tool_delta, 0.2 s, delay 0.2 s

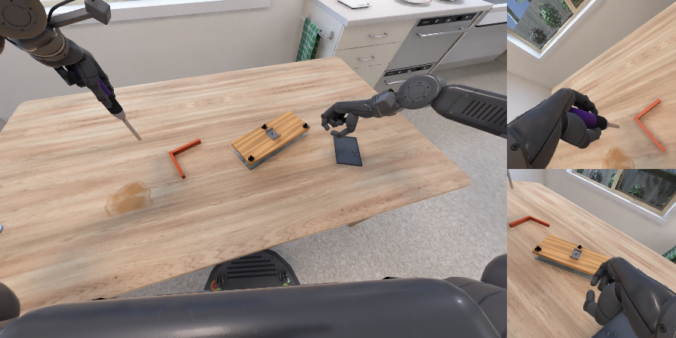R 243 401 388, -27 95 -15, -54 -2 84, 2, tips 17 35 106, 18 59 107, 6 43 74, -10 40 66, -22 39 60. L -359 263 371, -2 100 -9, 48 -7 -87, 22, tips 15 -27 124, 24 -64 125, 6 -65 125, -10 -42 56, -22 -42 51. Base. Head -3 53. Camera 556, 0 85 53, 100 0 0

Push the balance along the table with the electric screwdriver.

R501500500500500500499t500500500i500500500m500500500r500500499l500500500 L503501499501500501485t501477493i498512496m500512496r500500500l500500500 B500500500
